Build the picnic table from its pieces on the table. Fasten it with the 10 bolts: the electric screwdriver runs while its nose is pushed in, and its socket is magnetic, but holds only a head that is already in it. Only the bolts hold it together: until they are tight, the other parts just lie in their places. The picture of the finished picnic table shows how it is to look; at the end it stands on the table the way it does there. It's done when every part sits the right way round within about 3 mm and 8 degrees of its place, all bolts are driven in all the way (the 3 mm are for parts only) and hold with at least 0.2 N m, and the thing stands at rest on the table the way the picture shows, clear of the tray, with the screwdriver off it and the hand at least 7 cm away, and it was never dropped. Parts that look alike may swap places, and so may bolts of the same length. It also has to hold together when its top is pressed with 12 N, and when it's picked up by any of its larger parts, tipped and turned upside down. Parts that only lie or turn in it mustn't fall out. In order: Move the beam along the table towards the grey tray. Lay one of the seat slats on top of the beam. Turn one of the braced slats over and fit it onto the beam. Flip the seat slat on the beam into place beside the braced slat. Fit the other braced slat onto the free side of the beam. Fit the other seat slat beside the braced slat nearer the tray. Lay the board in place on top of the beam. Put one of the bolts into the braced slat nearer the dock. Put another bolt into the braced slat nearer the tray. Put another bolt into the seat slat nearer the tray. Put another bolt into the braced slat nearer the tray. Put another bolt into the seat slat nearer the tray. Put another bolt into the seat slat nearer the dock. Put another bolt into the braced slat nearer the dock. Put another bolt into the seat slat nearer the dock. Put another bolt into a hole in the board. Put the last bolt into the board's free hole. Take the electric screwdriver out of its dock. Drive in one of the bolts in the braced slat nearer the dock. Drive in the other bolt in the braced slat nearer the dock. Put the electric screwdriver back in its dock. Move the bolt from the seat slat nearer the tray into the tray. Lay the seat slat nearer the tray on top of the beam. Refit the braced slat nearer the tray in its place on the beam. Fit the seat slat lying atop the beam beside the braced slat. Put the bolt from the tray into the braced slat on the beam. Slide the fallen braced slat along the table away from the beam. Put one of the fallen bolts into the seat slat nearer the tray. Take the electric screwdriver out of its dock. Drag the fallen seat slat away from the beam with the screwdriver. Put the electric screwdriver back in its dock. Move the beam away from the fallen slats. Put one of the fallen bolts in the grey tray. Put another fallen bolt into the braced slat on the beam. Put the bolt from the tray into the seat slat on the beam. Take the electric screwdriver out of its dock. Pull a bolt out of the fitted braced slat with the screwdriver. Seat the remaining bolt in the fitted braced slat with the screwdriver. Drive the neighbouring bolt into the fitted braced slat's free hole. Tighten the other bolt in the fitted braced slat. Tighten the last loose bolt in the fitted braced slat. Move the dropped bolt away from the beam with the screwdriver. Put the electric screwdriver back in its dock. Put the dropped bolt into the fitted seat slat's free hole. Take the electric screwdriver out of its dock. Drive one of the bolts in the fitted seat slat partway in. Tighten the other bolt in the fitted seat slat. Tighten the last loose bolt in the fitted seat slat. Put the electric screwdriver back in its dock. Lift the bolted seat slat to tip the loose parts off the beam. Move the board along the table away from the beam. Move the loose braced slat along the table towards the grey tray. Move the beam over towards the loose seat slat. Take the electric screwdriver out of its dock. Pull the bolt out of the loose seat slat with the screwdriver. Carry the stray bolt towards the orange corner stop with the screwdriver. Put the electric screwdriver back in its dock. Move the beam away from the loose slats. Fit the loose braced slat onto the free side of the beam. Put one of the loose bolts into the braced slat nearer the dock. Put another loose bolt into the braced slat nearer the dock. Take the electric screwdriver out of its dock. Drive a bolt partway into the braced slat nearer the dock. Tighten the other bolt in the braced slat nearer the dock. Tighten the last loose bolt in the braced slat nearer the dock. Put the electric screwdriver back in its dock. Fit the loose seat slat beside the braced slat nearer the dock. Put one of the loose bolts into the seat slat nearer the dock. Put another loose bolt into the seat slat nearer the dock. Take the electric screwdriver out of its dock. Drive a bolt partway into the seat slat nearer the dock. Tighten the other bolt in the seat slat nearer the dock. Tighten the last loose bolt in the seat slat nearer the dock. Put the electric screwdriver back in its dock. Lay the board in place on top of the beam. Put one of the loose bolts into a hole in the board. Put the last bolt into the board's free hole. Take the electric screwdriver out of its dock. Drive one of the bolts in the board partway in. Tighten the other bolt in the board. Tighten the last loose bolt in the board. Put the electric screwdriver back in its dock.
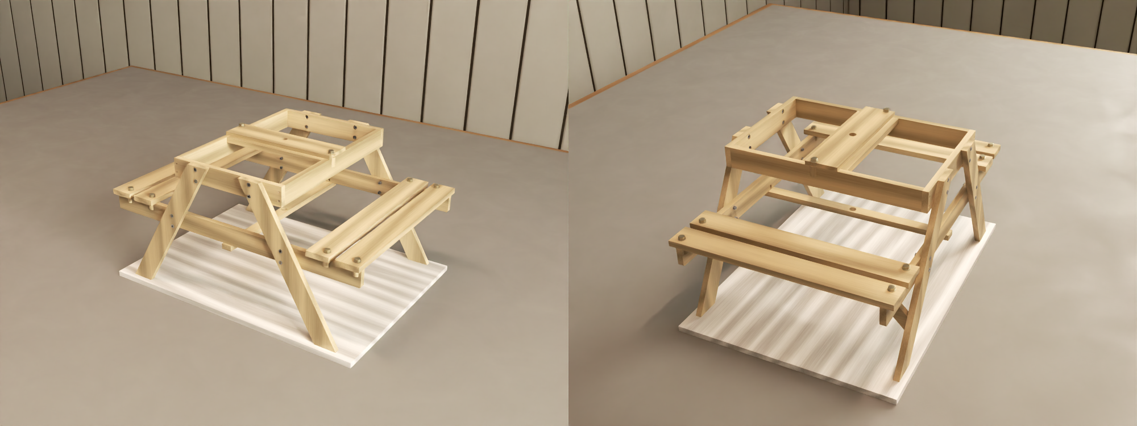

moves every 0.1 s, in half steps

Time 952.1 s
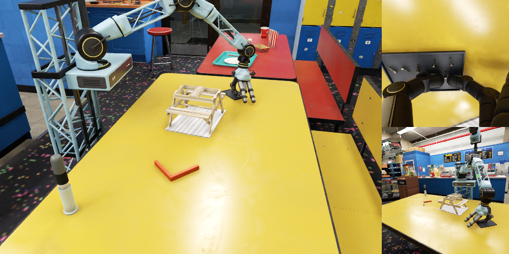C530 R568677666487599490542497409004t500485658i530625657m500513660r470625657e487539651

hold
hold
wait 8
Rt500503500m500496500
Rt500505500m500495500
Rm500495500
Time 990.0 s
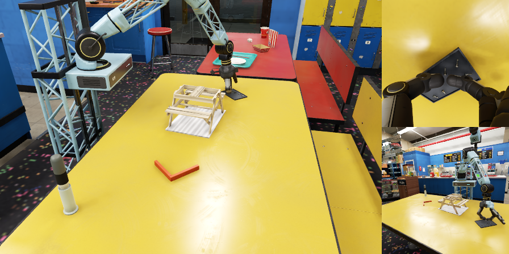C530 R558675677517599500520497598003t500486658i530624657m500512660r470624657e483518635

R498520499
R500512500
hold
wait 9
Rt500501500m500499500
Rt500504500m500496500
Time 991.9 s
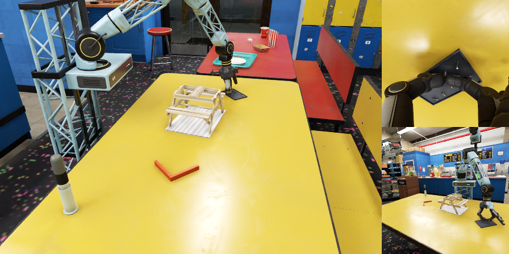C530 R558675677516599500520497598000t500487658i530623658m500510660r470622659e484520636

R500480500i500496503r500497503
R500480500
R500486500i500499501r500499500
hold
Rr500501499
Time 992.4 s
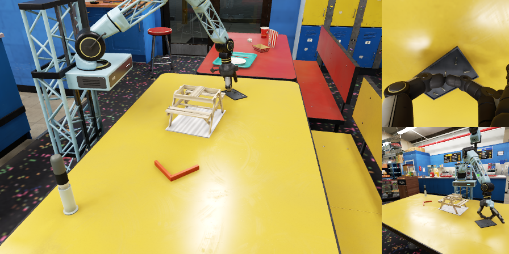C530 R558672678516599500520497598000t500487658i530620661m500510660r470620660e482517635

Rr500499501
hold
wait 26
R500498500
R499490497498500499500i500497502m500498499r500497502
R499480493497502501500t500502499i500495504r500495504
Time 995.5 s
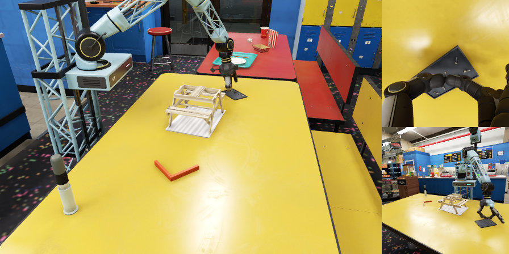C530 R558670677517599499520498598000t500487658i530618662m500510660r470618663e482517635

R495462484492508502500i500495504r500494504
R493448471486516506500i500495504r500495504
R488438459478524507500i500496503
R485434447469530506500i500497502r500498502
R481438438463536505500r500498501
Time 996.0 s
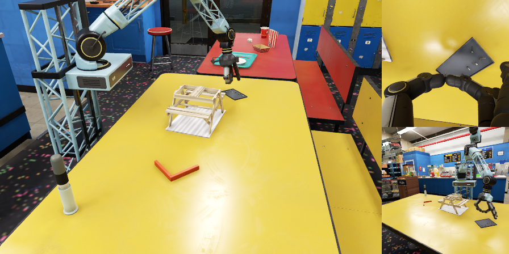C530 R555655666510597478539516591000t500487658i530612667m500510660r470612667e475509640

R478444431459540501500i500498501r500499500
R476454426454542496500
R475458423450542491500
R476464421448540486500
R477468420447536481500r500499501
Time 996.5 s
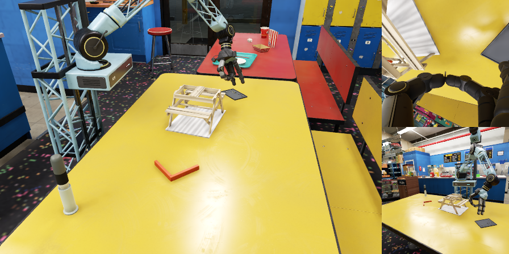C530 R549644647502582443568541561000t500487658i530610668m500510660r470611667e468509655

R476472421448532474500
R476478426448530470500
R477484429448526465500
R480490431449522464500
R480502431451518460500
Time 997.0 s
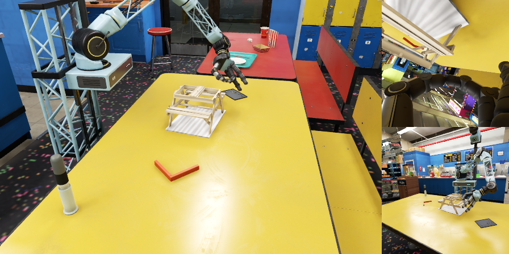C530 R543638626501549413591535521000t500487658i530610668m500510660r470610668e464521674

R480514428452516458500
R481526438458510464500
R486534450466506470500
R491534466477502479500
R494532481488500489500
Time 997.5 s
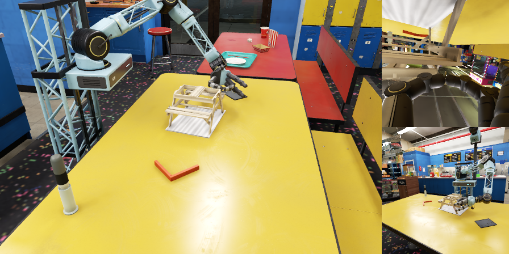C530 R540644611502516401600509504000t500487658i530610668m500510660r470610668e464543688

R495524493
R499516497498500499500
hold
R500502500
hold
hold
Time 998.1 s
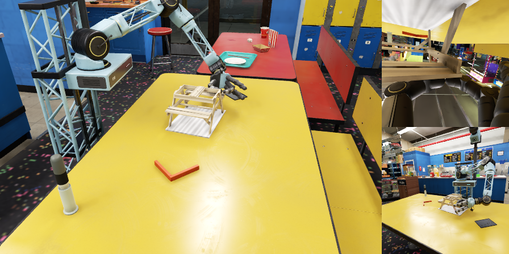C530 R539647610503515401600508504000t500487658i530610668m500510660r470610668e464548690

hold
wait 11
R498502499
R498504499
R498506499
R498506499
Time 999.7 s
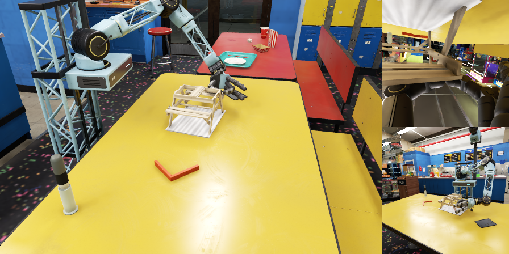C530 R539648610503515401600508504000t500487658i530610668m500510660r470610668e465548690

hold
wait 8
R501502498m500497498
R501504498
R501506498
Rm500497499
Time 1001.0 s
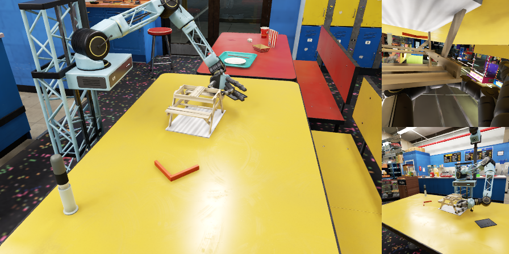C530 R539649610503515401600508504000t500487658i530610668m500510660r470610668e465549690

hold
hold
hold
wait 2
Rt500501499m500499499
Rt500501500m500499500
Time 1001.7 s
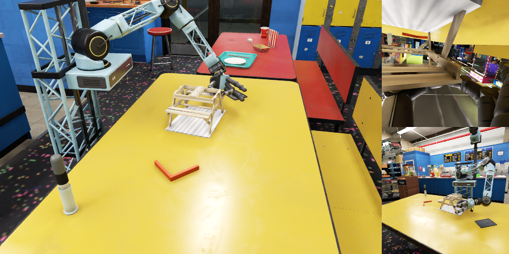C530 R539649610503515401600508504000t500487658i530610668m500509660r470610668e465550690

Rt500499500m500501500
hold
Rt500498500m500502500
Ri500505496m500503500r500505496
Ri500510493r500510493
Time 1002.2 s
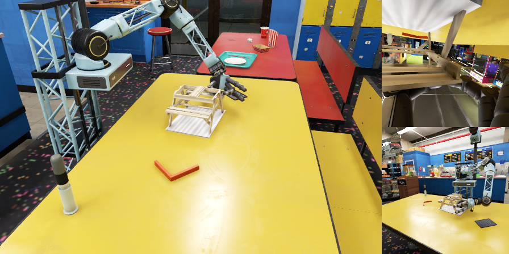C530 R539649610503515401600508504002t500486658i530611667m500511660r470611668e465550690

Ri500510493r500511492
Ri500508494r500509493
Ri500506496r500505496
Rr500503497
Ri500503498r500502498
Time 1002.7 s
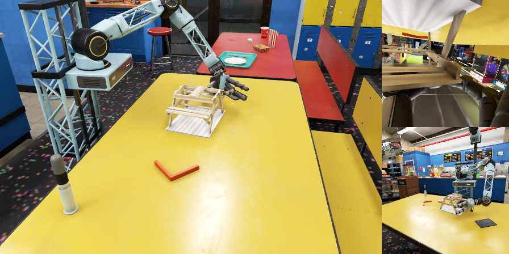C530 R539649610503515401600508504004t500485658i530623658m500513660r470623658e465550690

hold
hold
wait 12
R500498500
R499492502
R499486502
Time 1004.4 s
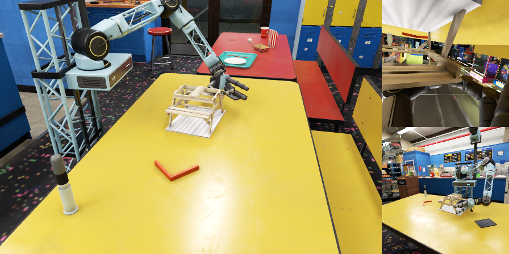C530 R539649610503515401600508504004t500485658i530625657m500513660r470624657e465549690

R500484504
R501484512502498501500
R502484526507494504500
R504486543513488509500
R509494559521478516500
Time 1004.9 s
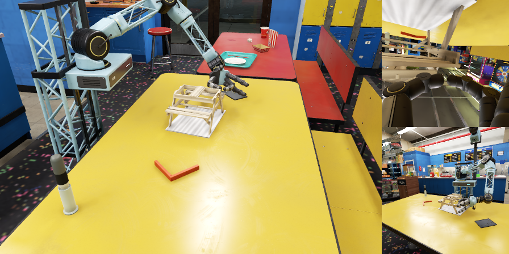C530 R540645614506519402599510507004t500485658i530625657m500513660r470624657e461542690

R511504572528472520500
R512514579535466523500
R514524580539462525500
R517526579539462528500
R521526579539462528500
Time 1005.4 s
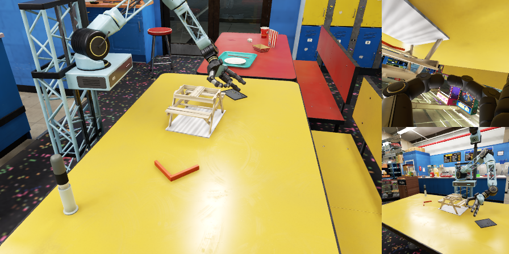C530 R543649635526549416588523541004t500485658i530625657m500513660r470624657e455522684

R523526580540462526500
R523528580542462527500
R523530580542462527500
R522528578540464526500
R519524574540464526500e536478424
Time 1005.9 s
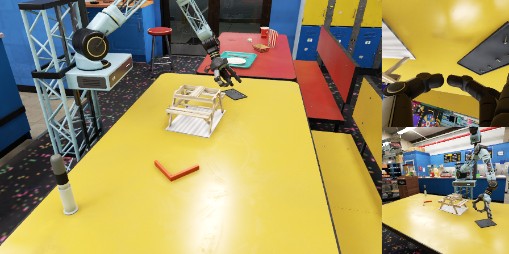C530 R550659660532583454558521579004t500485658i530625657m500513660r470624657e461510666

R521522570539466525500e537488431
R522524569537466524500e546500431
R522528564537468524500e556514425
R519530553533474520500
R514528542526478516500
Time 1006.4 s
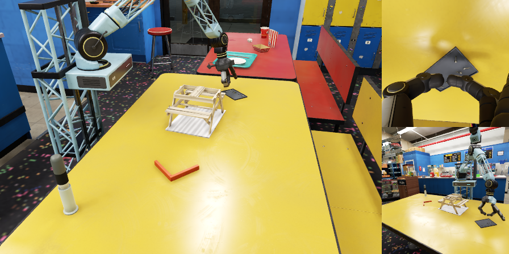C530 R555666679521597490528503596004t500485658i530625657m500513660r470624657e473512650

R506522526517486511500
R501518512511494506500
R498510504
hold
hold
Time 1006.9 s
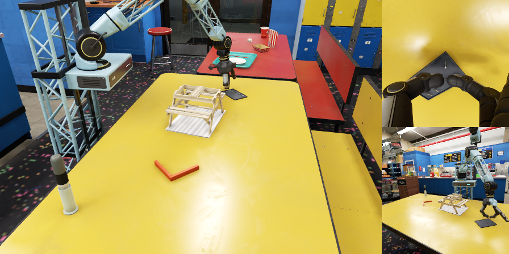C530 R555669683517599499522497598004t500485658i530625657m500513660r470624657e479515642

hold
hold
hold
hold
hold
hold
R500500500
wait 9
R500502500
R496510500
R493518501
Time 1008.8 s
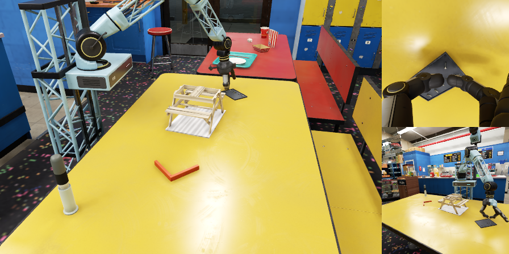C530 R555671683516599500522497598004t500485658i530625657m500513660r470624657e479516642

R492526502
R494530503
R496526503
R500516500
hold
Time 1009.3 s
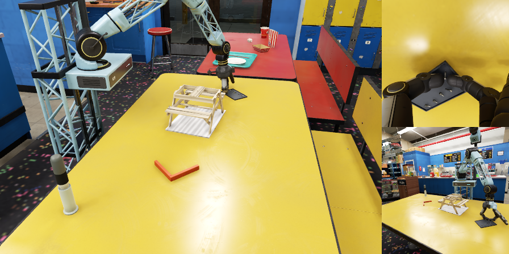C530 R554677684516599500522497598004t500485658i530625657m500513660r470624657e480520644

hold
R500500500
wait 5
Rt500499501
hold
hold
hold
R500498500
hold
R500500500
hold
hold
hold
Rt500500499
hold
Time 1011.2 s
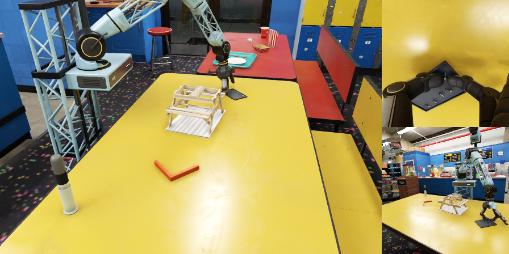C530 R554677684516599500522497598005t500485658i530625657m500513660r470624657e480520644

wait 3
Rt500501500m500498500
Rt500504500m500495500
hold
Rt500504501m500495500
Rt500499500m500499499r500499501
R500498500t500499499i500498501r500498502
